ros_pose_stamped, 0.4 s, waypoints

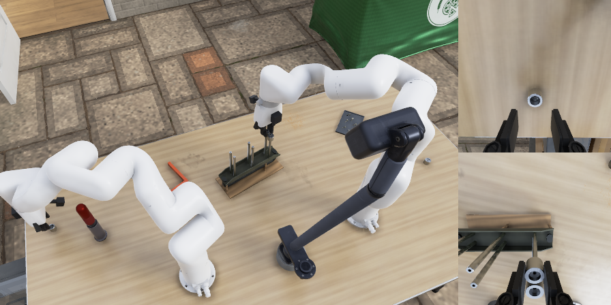R 418 -82 220, -1 0 -100, 22 -98 0, 23. L 424 801 74, 1 0 -100, -100 0 -1, 42. Camera -383 346 1256, 57 -19 -80, -35 -94 -2
right_pose: {position: {x: 0.4183, y: -0.0817, z: 0.2203}, orientation: {x: -0.994, y: -0.108, z: 0.004, w: 0.001}}
right_gripper: {position: 0.0228}
left_pose: {position: {x: 0.4238, y: 0.8009, z: 0.0744}, orientation: {x: -0.708, y: 0.706, z: -0.002, w: 0.002}}
left_gripper: {position: 0.0418}

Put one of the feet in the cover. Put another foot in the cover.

right_pose: {position: {x: 0.4183, y: -0.0817, z: 0.2183}, orientation: {x: -0.994, y: -0.109, z: 0.004, w: 0.001}}
right_gripper: {position: 0.0371}
left_pose: {position: {x: 0.4240, y: 0.8009, z: 0.0743}, orientation: {x: -0.708, y: 0.706, z: -0.003, w: 0.001}}
